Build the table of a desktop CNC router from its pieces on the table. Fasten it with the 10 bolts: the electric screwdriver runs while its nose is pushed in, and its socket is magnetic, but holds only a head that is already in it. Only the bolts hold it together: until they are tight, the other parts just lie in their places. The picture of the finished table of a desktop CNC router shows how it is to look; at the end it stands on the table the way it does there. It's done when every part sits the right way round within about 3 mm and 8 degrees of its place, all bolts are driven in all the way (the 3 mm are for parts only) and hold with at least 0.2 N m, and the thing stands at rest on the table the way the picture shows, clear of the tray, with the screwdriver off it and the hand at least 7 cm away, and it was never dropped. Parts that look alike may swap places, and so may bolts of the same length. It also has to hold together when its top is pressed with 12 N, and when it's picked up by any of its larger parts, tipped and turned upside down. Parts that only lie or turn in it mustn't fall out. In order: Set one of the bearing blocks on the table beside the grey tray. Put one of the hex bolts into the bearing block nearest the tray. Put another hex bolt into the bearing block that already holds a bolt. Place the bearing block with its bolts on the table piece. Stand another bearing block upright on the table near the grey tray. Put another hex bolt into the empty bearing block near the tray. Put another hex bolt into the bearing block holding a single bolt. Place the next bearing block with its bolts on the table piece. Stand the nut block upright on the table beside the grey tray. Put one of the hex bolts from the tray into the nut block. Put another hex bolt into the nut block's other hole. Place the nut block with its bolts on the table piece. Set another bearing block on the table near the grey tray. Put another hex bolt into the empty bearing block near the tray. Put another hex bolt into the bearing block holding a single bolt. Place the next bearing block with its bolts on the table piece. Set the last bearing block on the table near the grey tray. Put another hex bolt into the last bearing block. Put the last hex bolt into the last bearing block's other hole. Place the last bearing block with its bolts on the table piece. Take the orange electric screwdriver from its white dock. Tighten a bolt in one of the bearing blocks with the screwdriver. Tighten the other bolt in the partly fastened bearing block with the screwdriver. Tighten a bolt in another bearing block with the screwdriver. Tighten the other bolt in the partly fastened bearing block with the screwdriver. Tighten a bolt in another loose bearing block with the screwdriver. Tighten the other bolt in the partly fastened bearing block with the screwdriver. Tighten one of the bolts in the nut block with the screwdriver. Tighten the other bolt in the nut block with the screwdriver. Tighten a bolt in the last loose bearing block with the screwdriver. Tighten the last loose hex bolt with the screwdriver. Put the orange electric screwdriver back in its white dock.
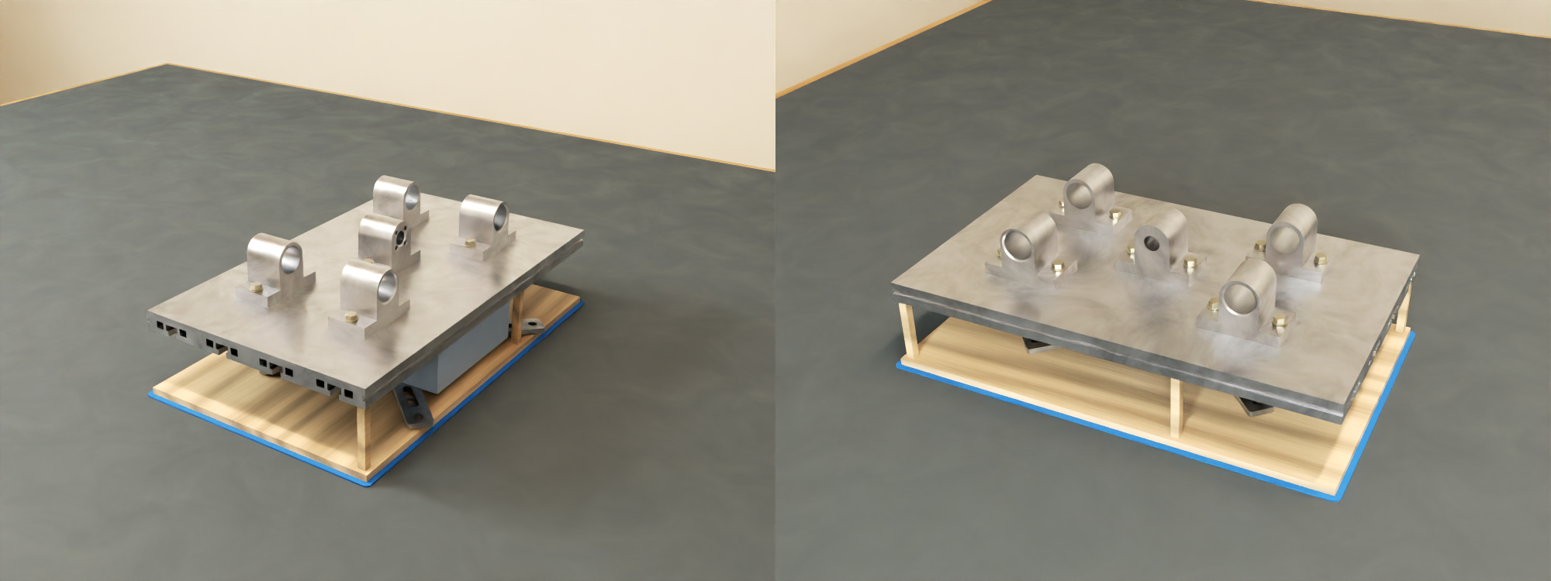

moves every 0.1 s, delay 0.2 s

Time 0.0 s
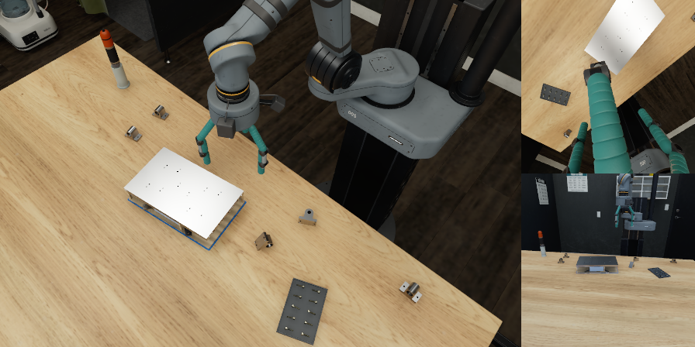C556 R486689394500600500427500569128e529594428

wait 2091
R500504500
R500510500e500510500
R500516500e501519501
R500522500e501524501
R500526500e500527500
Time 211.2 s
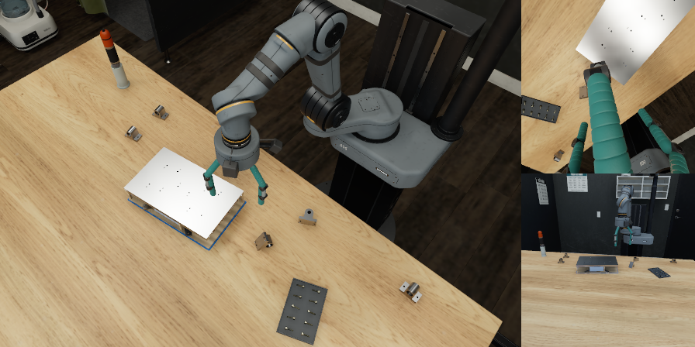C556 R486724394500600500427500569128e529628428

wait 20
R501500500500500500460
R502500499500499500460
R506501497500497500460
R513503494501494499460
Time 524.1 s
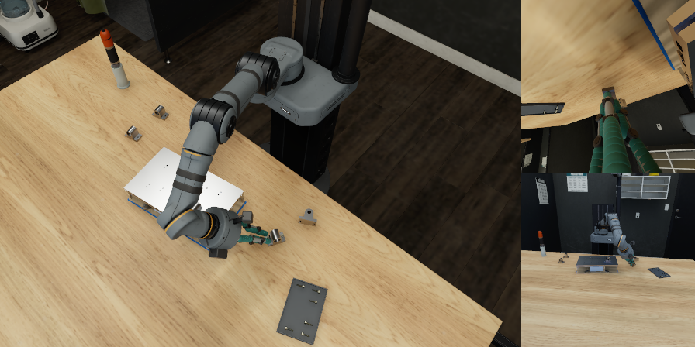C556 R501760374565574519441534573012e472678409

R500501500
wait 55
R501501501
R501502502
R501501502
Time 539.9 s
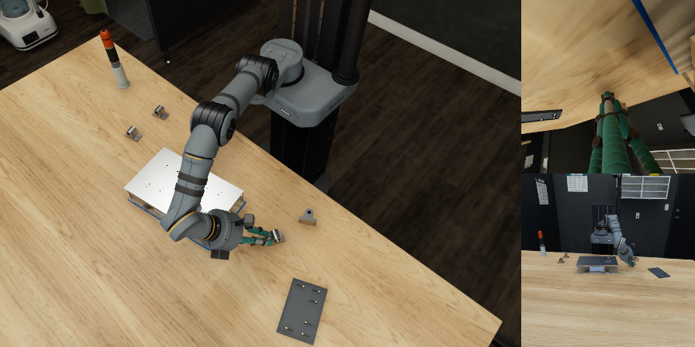C556 R501763375565574519440534573017e472680409

R499497499
R498495499
R496490499500500501500
R496486499499501507500
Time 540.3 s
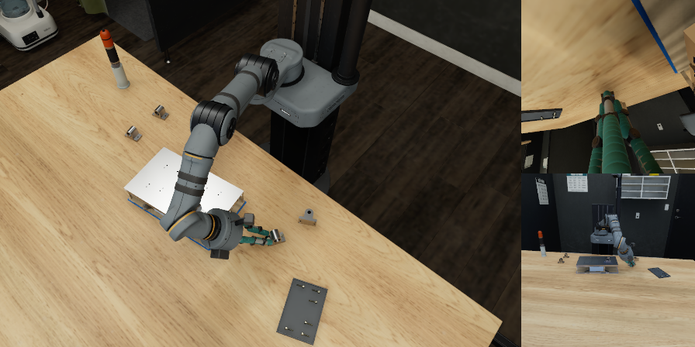C556 R501762375565574519440534573017e472679409

R500483499498501519500
R505482501496500528500
R507483502493500531500
R508487503491499530531
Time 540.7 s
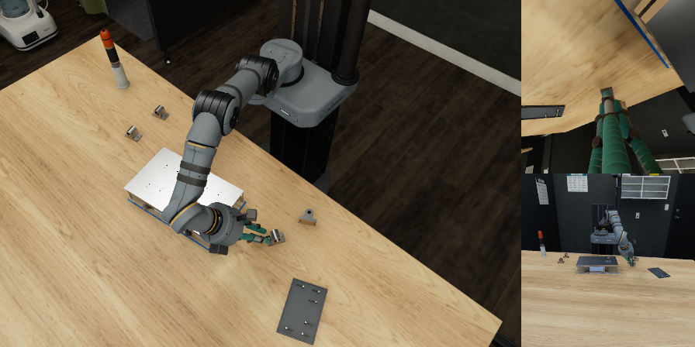C556 R500756375550585516436524573017e482663413

R512492504490498529500
R514498504491498524500
R510506503494499514500
R504511501497499506500
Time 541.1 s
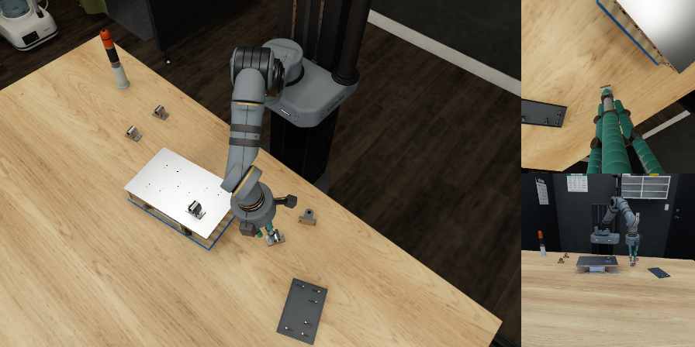C556 R504751376509600504429504571033e503645424

R500509500
R501504500
hold
R500500500
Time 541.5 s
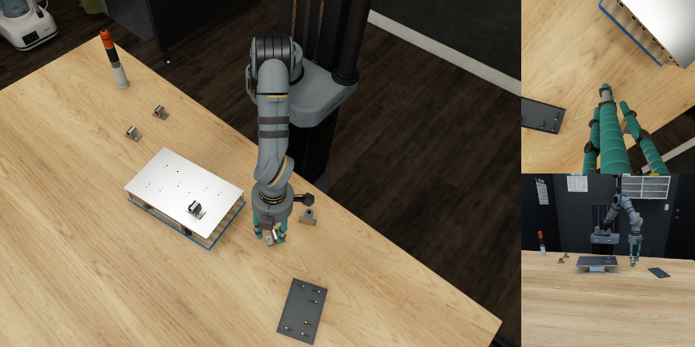C556 R506755377500600500428500570048e506645424

hold
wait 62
R500501500
R500508500
R500516500
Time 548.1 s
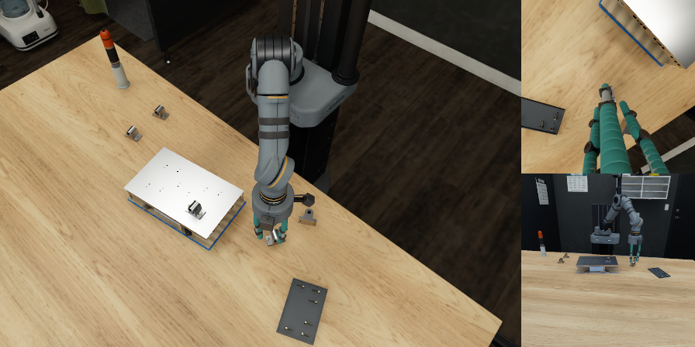C556 R506755377500600500428500570048e506645424

R501519501
R501517501
R500510501
R500504500
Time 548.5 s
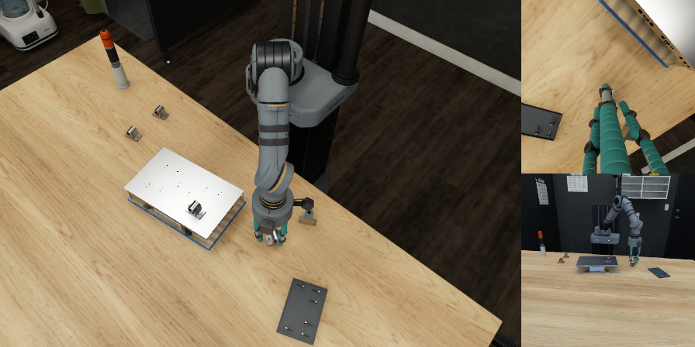C556 R506761377500600500428500570048e506648420

hold
R500500500500500500475
hold
hold
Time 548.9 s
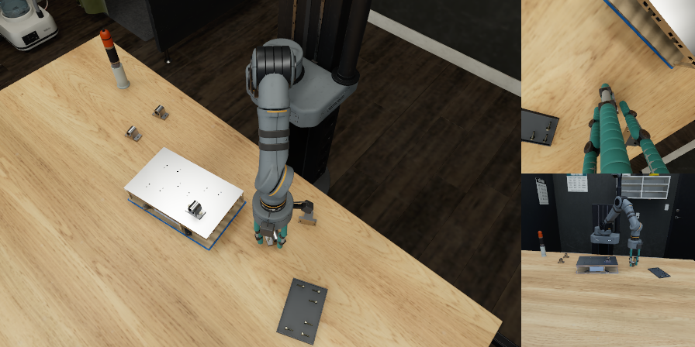C556 R506763377500600500428500570048e506649420

hold
hold
hold
hold
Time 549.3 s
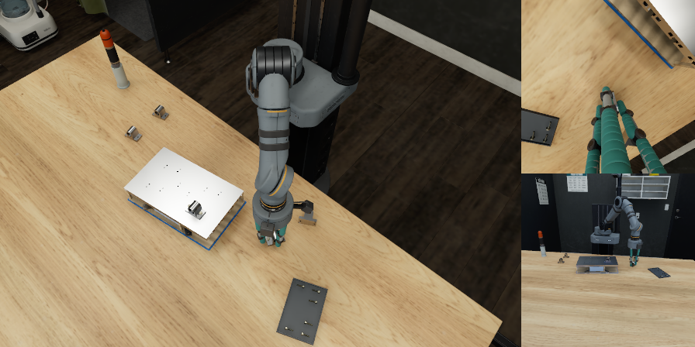C556 R506763377500600500428500570035e506649420

hold
hold
hold
hold
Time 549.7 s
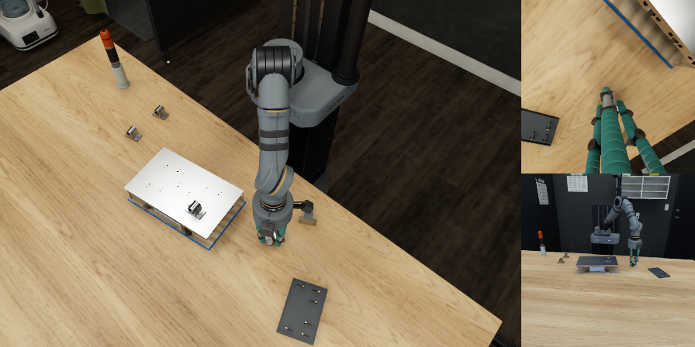C556 R506763377500600500428500570034e506649420

hold
hold
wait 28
R500498500
R500496500
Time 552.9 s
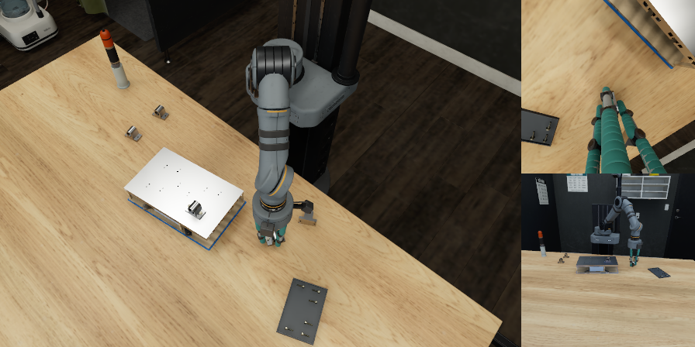C556 R506763377500600500428500570034e506649420

R500490500
R499483500500501500500
R494473503500505500500
R489463508500510500500
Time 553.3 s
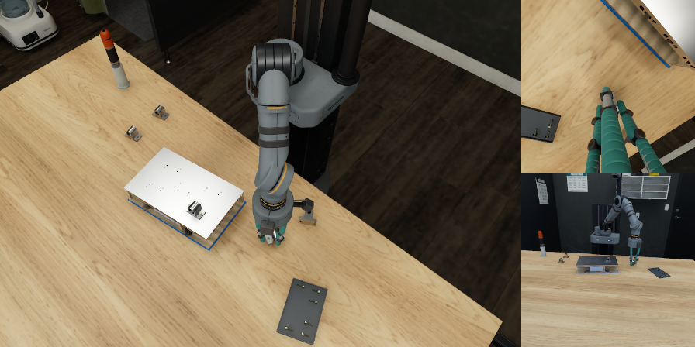C556 R506760377500600500428500570034e506648421

R479463515501515500500
R470469522501518500500
R464480525501521500500
R462488528501522500500
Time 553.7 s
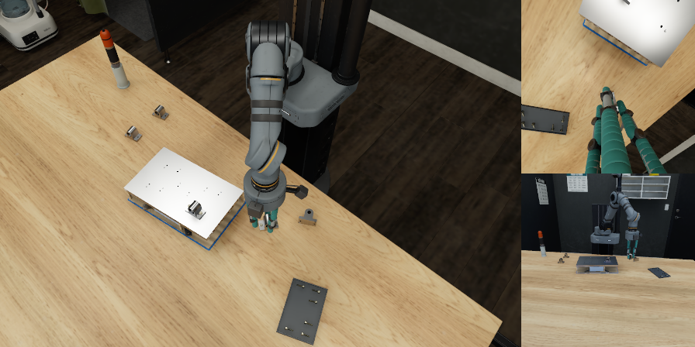C556 R498744383500600499445501583034e502639434

R461494529501523500500
R460496530501523500500
R460497530501522500500
R460497530500520501500
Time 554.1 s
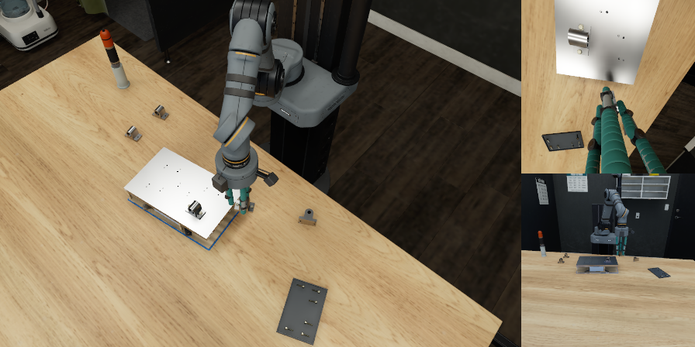C556 R481740396500600499476501597034e494635444

R462496528500518501500
R464496526501515500500
R477504517501509500500
R491513506
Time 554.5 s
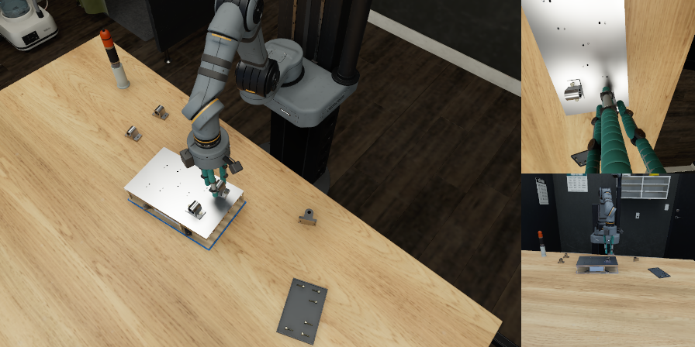C556 R464738408500600499504501600034e487633453

R500513500
R501507499
R500502500
hold
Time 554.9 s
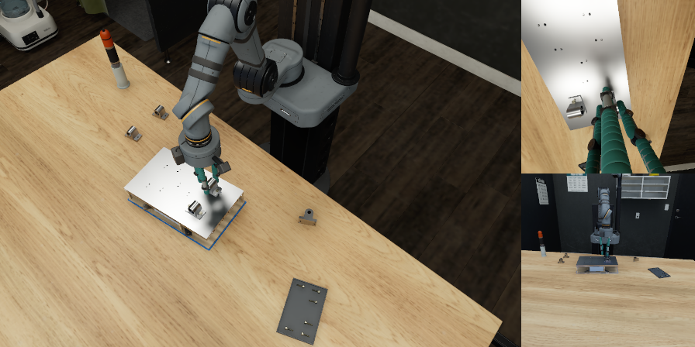C556 R462743410500600500506500600034e485634452

R500500500
hold
hold
hold
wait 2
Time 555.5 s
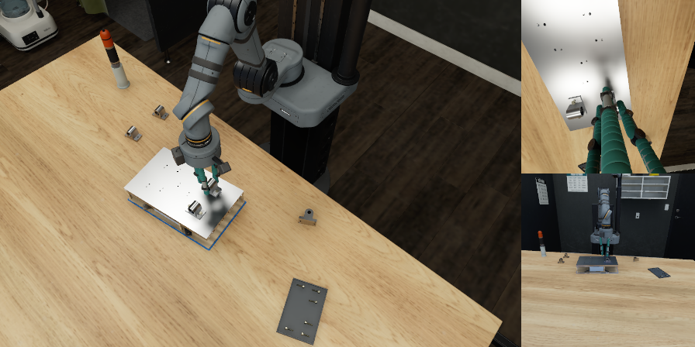C556 R462743410500600500506500600034e485634451

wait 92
R500501501
R501502502
R501503502
R501503501
R500504501
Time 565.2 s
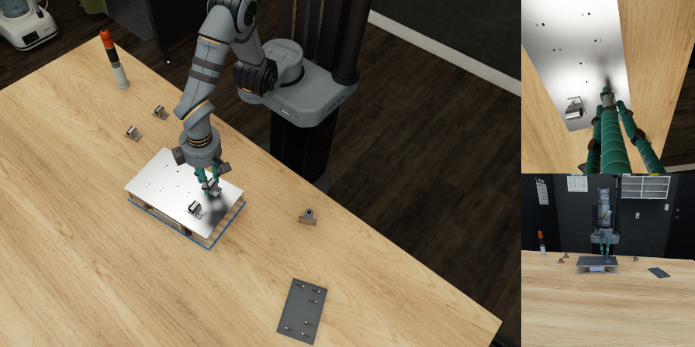C556 R462744411500600500506500600034e485634451

R500504500
R500503500
R500503500
R500502500
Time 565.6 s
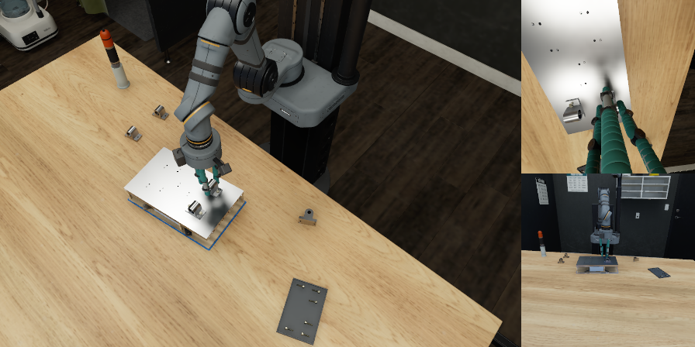C556 R462746411500600500506500600034e485634451

R500502500
R500502500
R500502500
R500502500
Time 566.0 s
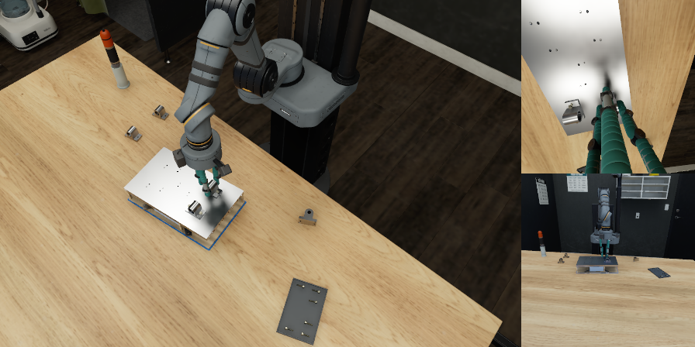C556 R462747411500600500506500600034e484634450

R500502500
R500500500
hold
hold
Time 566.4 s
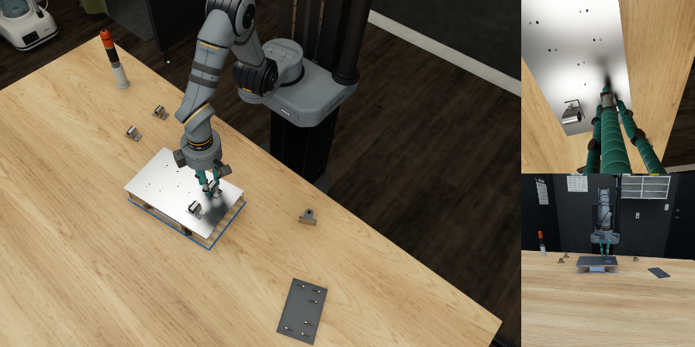C556 R462747411500600500506500600034e484634450

hold
hold
hold
hold
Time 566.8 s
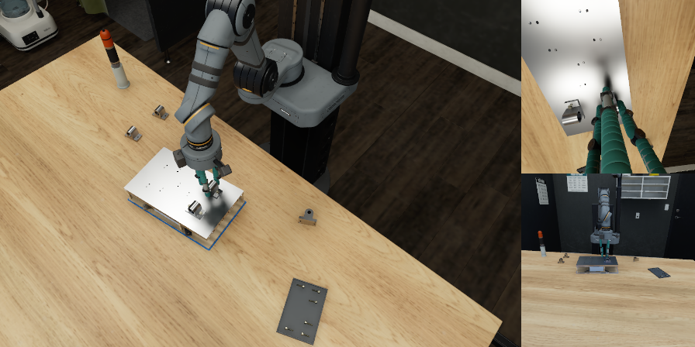C556 R462747411500600500506500600034e484634450

hold
hold
hold
hold
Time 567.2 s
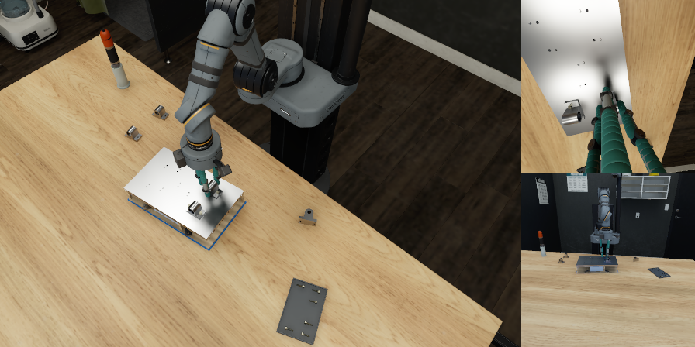C556 R462747411500600500506500600034e484634450

hold
hold
hold
hold
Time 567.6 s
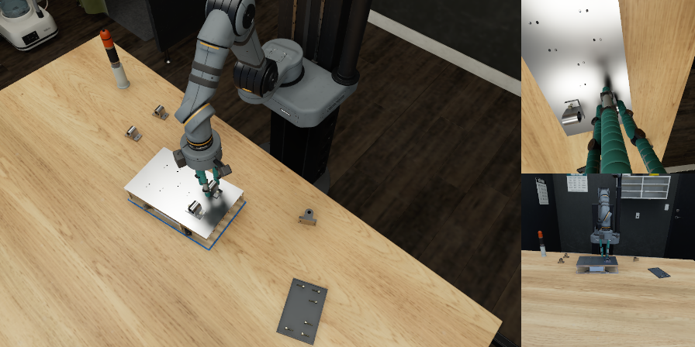C556 R462747411500600500506500600034e484634450

hold
hold
hold
hold
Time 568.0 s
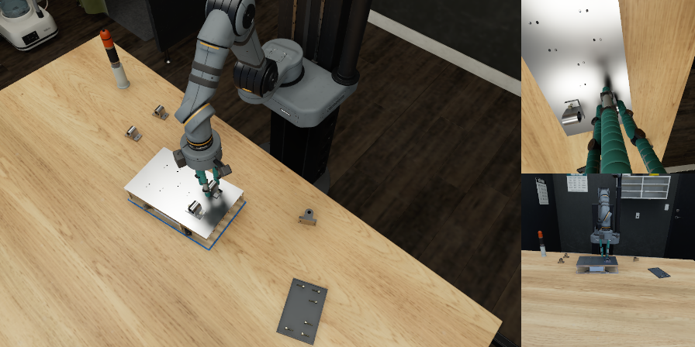C556 R462747411500600500506500600034e484634450

hold
hold
hold
hold
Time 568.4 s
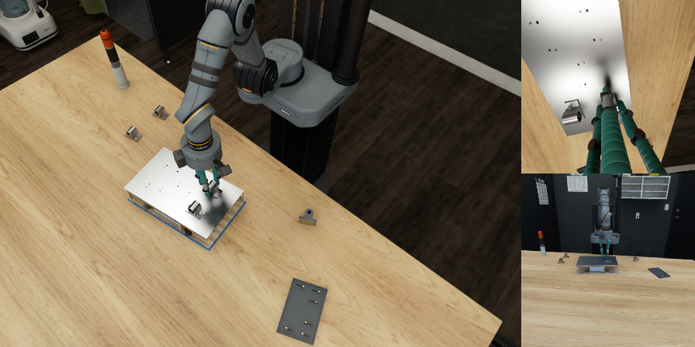C556 R462747411500600500506500600034e484634450

hold
hold
hold
hold
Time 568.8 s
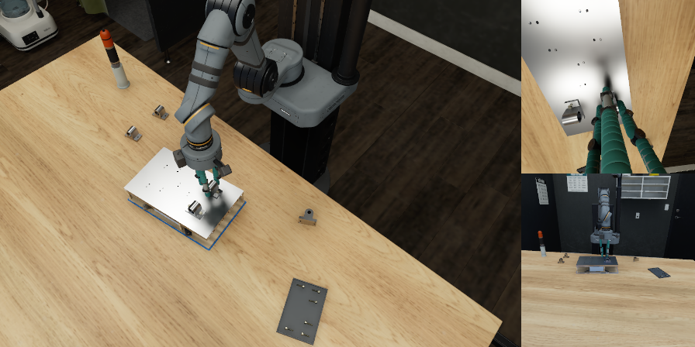C556 R462747411500600500506500600034e484634450

hold
hold
hold
hold
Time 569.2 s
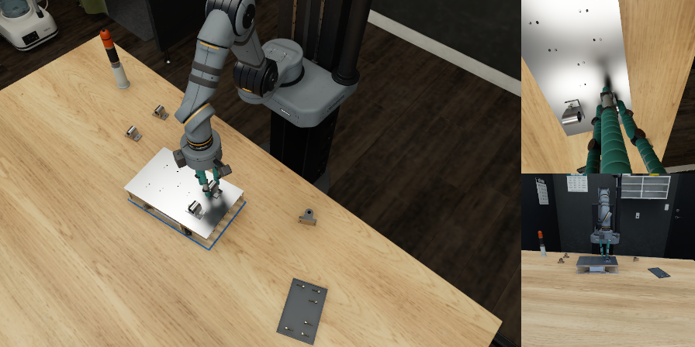C556 R462747411500600500506500600034e484634450

hold
hold
hold
hold
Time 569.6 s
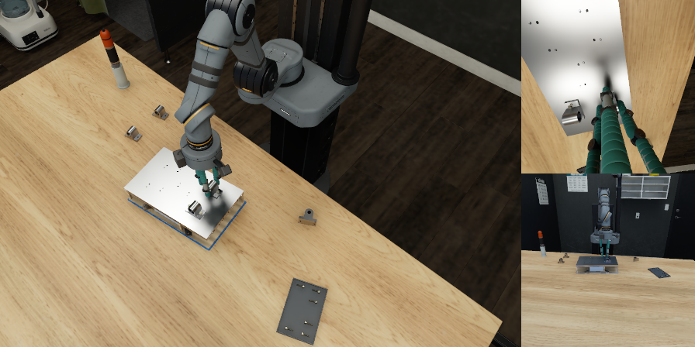C556 R462747411500600500506500600034e484634450

hold
hold
hold
hold
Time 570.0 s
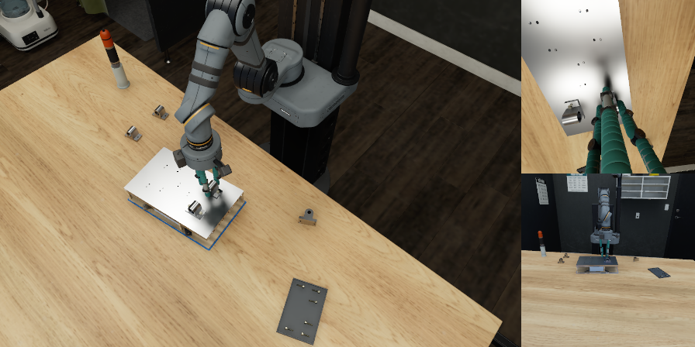C556 R462747411500600500506500600034e484634450

hold
hold
hold
hold
hold
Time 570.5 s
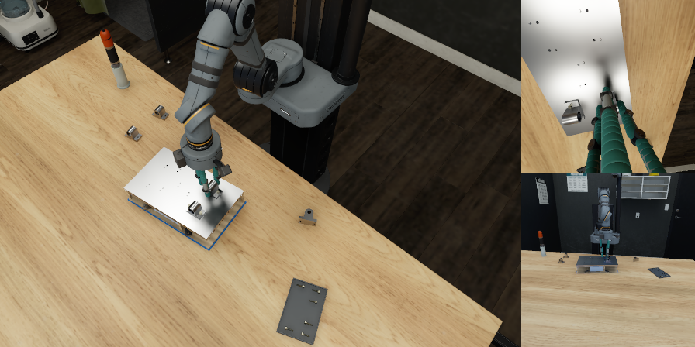C556 R462747411500600500506500600034e484634450

hold
hold
hold
hold
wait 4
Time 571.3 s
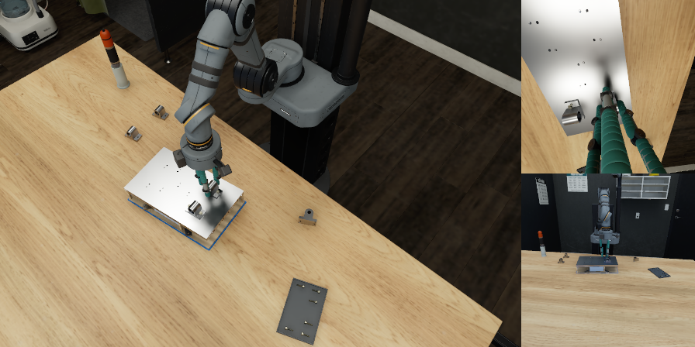C556 R462747411500600500506500600034e484634450

hold
hold
hold
hold
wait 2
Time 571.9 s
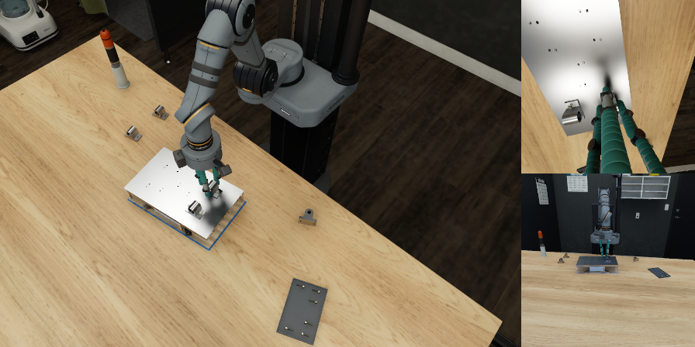C556 R462747411500600500506500600034e484634450

hold
hold
hold
hold
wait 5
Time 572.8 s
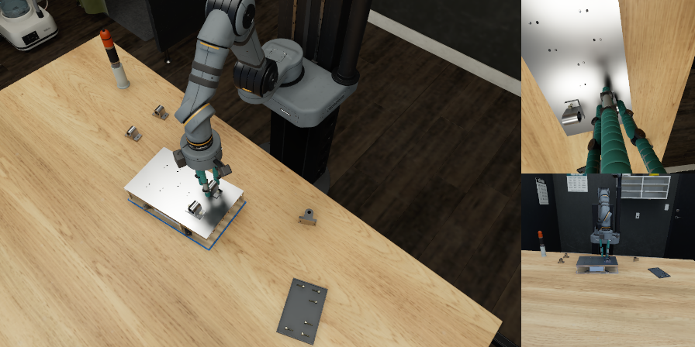C556 R462747411500600500506500600034e484634450

hold
hold
hold
hold
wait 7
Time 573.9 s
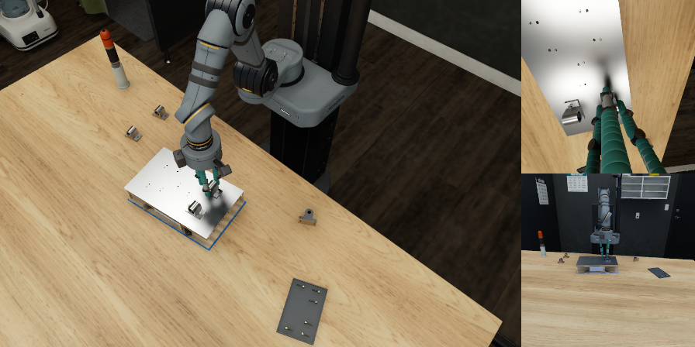C556 R462747411500600500506500600034e484634450

hold
hold
hold
hold
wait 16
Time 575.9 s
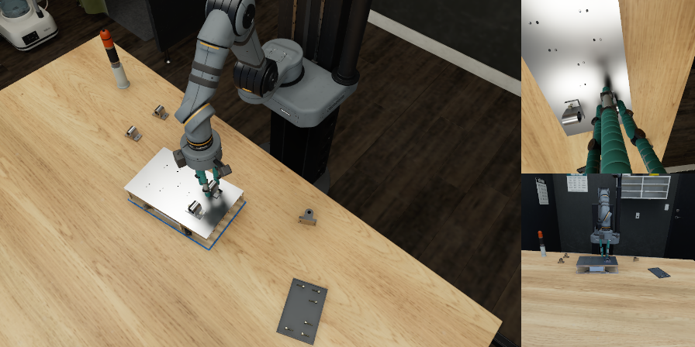C556 R462747411500600500506500600034e484634450

hold
hold
hold
hold
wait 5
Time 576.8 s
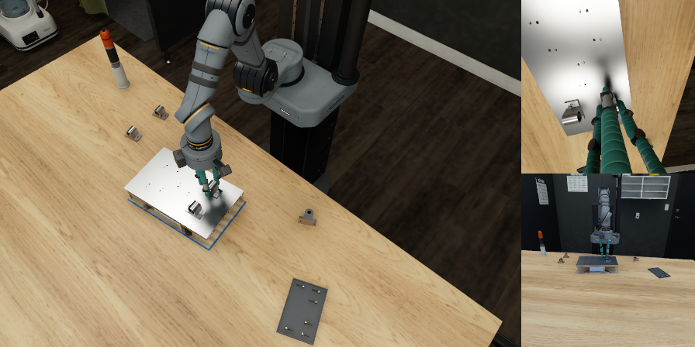C556 R462747411500600500506500600034e484634450

hold
hold
hold
hold
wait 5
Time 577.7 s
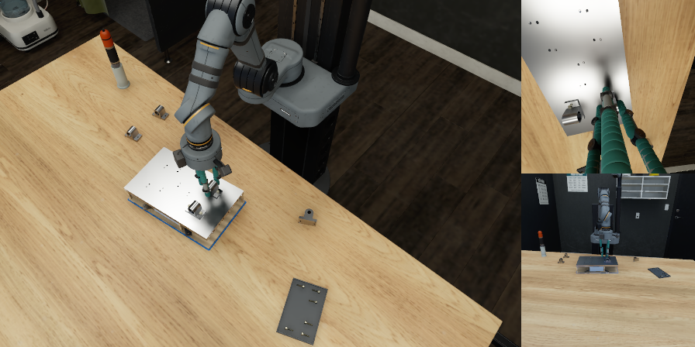C556 R462747411500600500506500600034e484634450

hold
hold
hold
hold
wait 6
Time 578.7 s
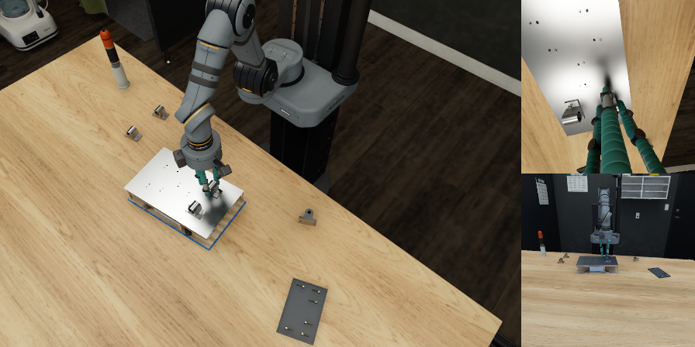C556 R462747411500600500506500600034e484634450

hold
hold
hold
hold
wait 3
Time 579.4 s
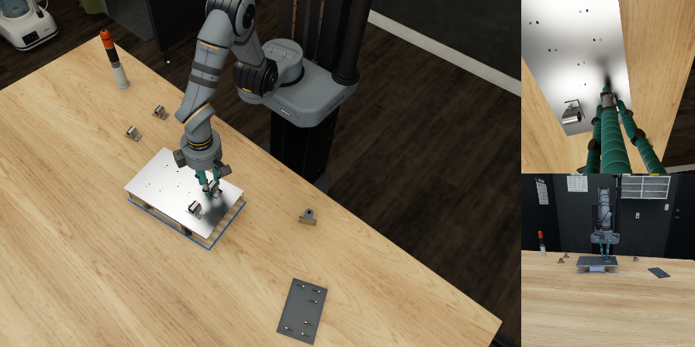C556 R462747411500600500506500600034e484634450

hold
hold
hold
hold
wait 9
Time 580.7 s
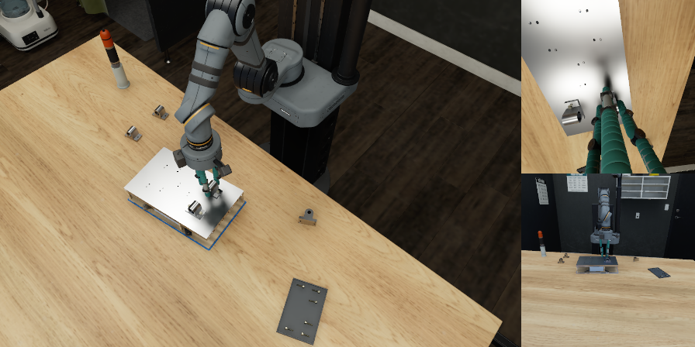C556 R462747411500600500506500600034e484634450

hold
hold
hold
hold
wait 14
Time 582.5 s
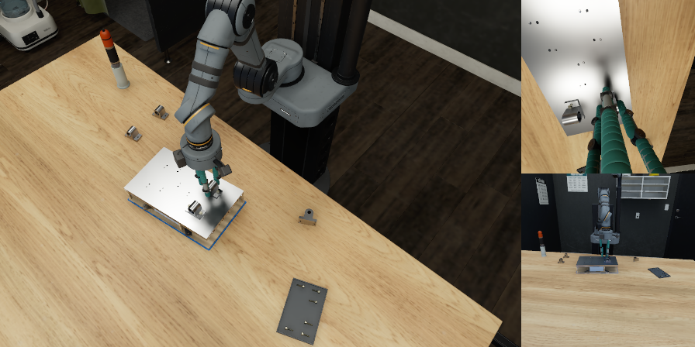C556 R462747411500600500506500600034e484634450

hold
hold
hold
hold
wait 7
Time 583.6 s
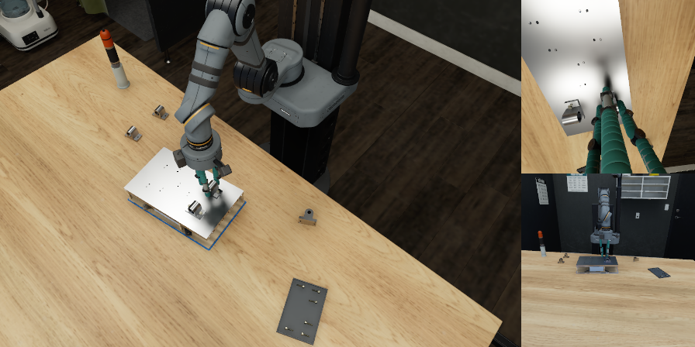C556 R462747411500600500506500600034e484634450

hold
hold
hold
hold
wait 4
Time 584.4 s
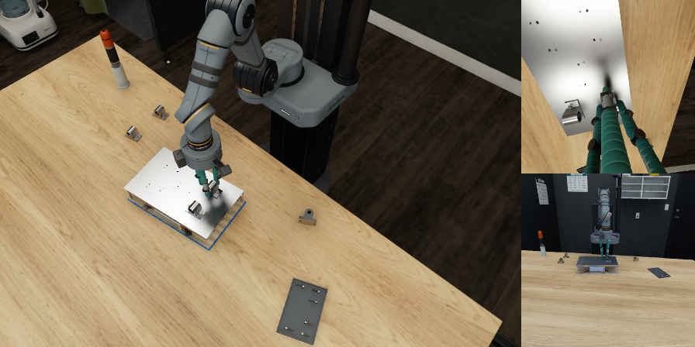C556 R462747411500600500506500600034e484634450

hold
hold
hold
hold
hold
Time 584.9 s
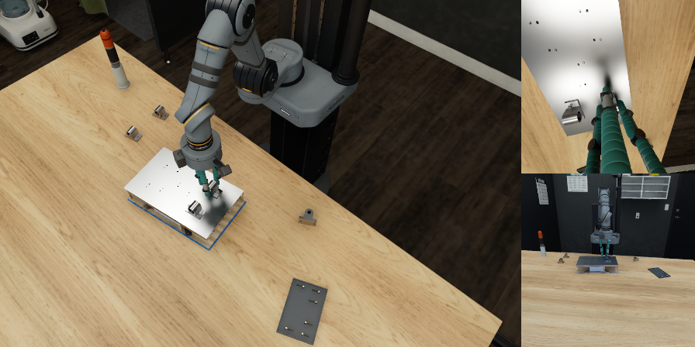C556 R462747411500600500506500600034e484634450

hold
hold
hold
hold
hold
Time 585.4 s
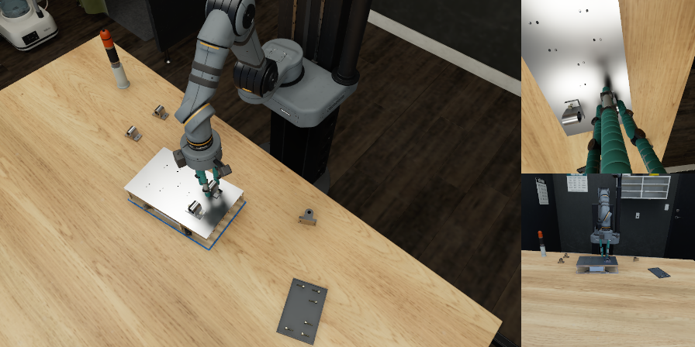C556 R462747411500600500506500600034e484634450

hold
hold
hold
hold
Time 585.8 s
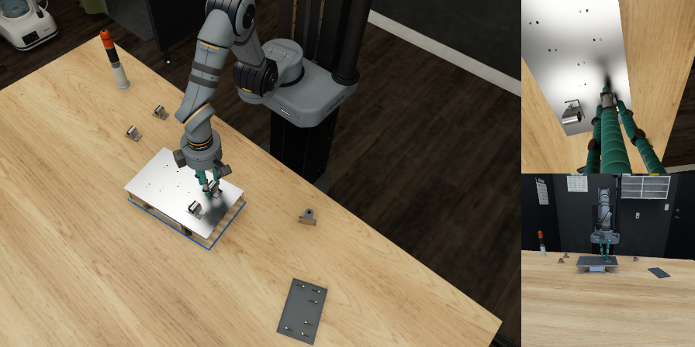C556 R462747411500600500506500600034e484634450

hold
hold
hold
hold
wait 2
